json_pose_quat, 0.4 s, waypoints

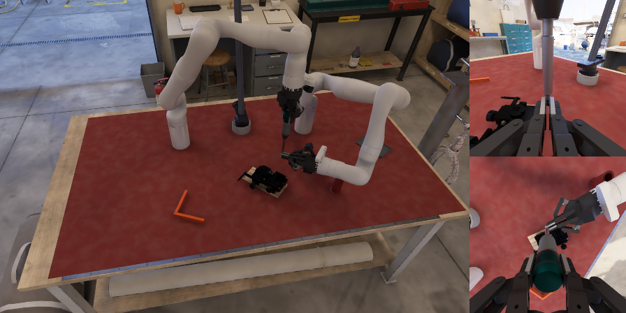R 360 113 349, 0 1 -100, 94 34 0, 33. L 373 128 139, -64 -76 -14, -77 64 0, 3. Camera 1264 -256 1093, -69 12 -71, 17 98 0
{"right": {"position": [0.360, 0.113, 0.349], "rotation": [0.001, -0.574, -0.819, -0.002], "gripper": 0.033}, "left": {"position": [0.373, 0.128, 0.139], "rotation": [0.593, 0.319, -0.685, 0.277], "gripper": 0.003}}

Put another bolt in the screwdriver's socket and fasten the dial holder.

{"right": {"position": [0.360, 0.113, 0.344], "rotation": [0.001, -0.574, -0.819, -0.003], "gripper": 0.000}, "left": {"position": [0.373, 0.128, 0.140]}}
